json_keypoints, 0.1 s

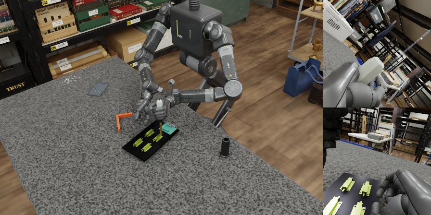R 568 214 68, 26 51 -82, 94 6 33, 1, tips 18 35 107, 18 60 108, 6 43 74, -10 40 66, -22 39 60. L 585 290 216, 96 -29 6, -28 -95 -13, 0, tips 35 -65 102, 20 -40 65, 5 -38 65, -10 -35 61, -22 -33 58. Base. Camera 1223 1295 1155, -46 -64 -61, -78 62 -5
{"right": {"points": [537.4, 152.3, 166.6, 558.1, 213.2, 64.7, 578.2, 214.4, 71.7], "thumb": [17.6, 35.0, 106.7], "index": [18.3, 59.5, 108.3], "middle": [6.0, 43.1, 74.0], "ring": [-9.9, 40.4, 65.5], "little": [-21.7, 38.9, 59.5]}, "left": {"points": [470.1, 324.5, 208.4, 582.0, 280.5, 214.4, 587.6, 299.5, 217.1], "thumb": [34.5, -64.6, 101.9], "index": [20.2, -40.2, 64.6], "middle": [5.2, -38.5, 65.0], "ring": [-10.0, -34.6, 60.7], "little": [-22.2, -32.8, 58.2]}, "base": [0.0, 0.0, 0.000]}

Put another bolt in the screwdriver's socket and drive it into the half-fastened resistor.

{"right": {"points": [537.2, 152.2, 166.2, 558.0, 213.0, 64.3, 578.0, 214.3, 71.4], "thumb": [17.7, 35.2, 106.9], "index": [18.2, 59.3, 108.2], "middle": [6.0, 43.3, 74.1], "ring": [-9.9, 40.4, 65.6], "little": [-21.5, 39.4, 59.2]}, "left": {"points": [469.0, 323.8, 218.1, 580.9, 279.6, 223.9, 586.5, 298.6, 226.6], "thumb": [34.3, -64.9, 102.0], "index": [20.6, -46.3, 57.8], "middle": [5.1, -46.5, 60.3], "ring": [-10.9, -42.6, 55.7], "little": [-22.1, -39.8, 49.4]}, "base": [0.0, 0.1, 0.000]}
